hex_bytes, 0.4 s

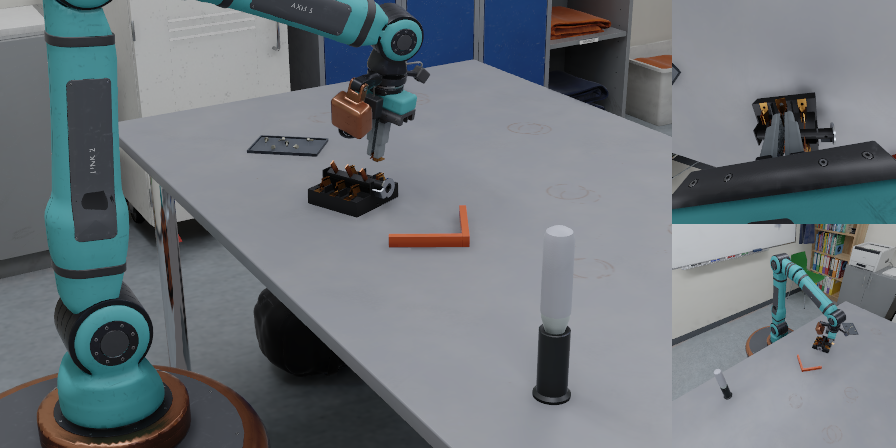R 50 679 1908, -15 98 11, 78 19 -59, 5. Base. Camera 764, -1 40 92, 100 3 0

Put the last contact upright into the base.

7797FF8D480C80A83DF30800800800
